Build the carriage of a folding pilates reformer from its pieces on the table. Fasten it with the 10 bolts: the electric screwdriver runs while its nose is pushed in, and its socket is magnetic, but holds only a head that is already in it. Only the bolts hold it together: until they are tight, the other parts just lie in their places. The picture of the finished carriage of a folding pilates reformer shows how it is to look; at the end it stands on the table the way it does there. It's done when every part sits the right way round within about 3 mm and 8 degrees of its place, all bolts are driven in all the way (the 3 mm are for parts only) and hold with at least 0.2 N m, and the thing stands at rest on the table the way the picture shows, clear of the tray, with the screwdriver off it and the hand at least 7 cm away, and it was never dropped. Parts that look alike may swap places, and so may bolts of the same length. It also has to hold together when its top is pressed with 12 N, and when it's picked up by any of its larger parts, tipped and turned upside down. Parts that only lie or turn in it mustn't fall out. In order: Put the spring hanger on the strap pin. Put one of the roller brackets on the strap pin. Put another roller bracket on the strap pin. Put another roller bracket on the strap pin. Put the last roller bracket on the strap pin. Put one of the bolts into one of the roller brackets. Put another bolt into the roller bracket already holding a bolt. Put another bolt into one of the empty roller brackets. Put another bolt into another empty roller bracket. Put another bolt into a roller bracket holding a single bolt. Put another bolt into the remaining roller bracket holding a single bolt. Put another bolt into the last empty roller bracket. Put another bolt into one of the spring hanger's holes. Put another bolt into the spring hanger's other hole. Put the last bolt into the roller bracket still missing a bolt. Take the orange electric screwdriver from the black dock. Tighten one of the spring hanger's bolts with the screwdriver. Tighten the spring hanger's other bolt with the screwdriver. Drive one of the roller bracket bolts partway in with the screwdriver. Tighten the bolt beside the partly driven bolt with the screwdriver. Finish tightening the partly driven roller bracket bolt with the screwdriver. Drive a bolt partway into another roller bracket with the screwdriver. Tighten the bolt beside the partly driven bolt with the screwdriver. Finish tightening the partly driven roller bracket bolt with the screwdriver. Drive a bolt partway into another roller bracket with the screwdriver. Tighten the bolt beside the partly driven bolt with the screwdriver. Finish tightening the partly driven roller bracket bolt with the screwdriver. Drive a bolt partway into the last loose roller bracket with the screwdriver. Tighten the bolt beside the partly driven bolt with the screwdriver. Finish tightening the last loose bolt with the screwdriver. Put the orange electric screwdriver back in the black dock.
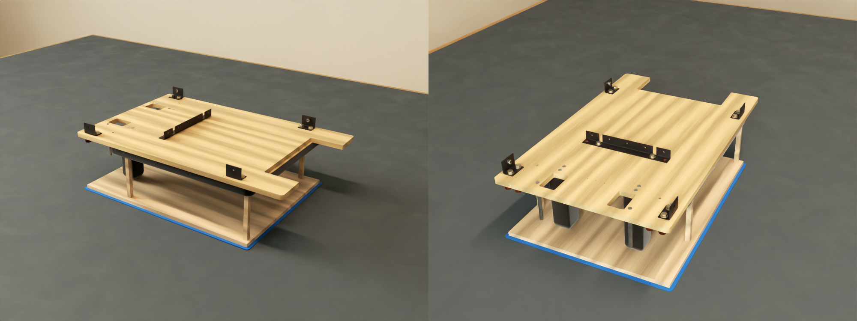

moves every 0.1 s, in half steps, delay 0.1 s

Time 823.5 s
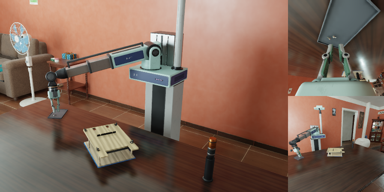C520 R353686680514595472588501547003e368626703

R500508500
R500512500
R500514500
R500514498
R500514498
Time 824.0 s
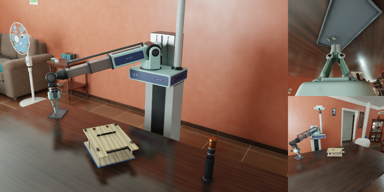C520 R353688680514595472588501547000e368628703

R500514498
R500514500
R500514500
R500512500
R500510500
